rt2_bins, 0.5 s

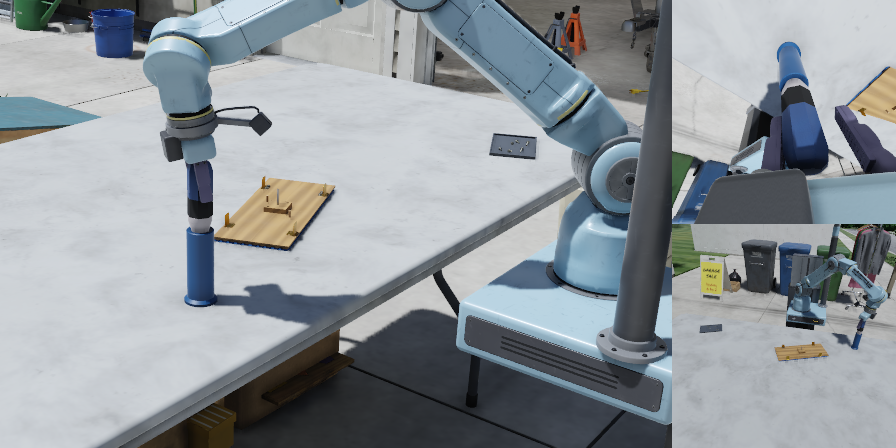R 488 403 173, -9 -14 -99, 84 -54 0, 51. Base. Camera -467 1405 680, 55 -75 -37, -80 -60 4

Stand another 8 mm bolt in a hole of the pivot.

0 126 129 134 128 128 128 77 128 128 128
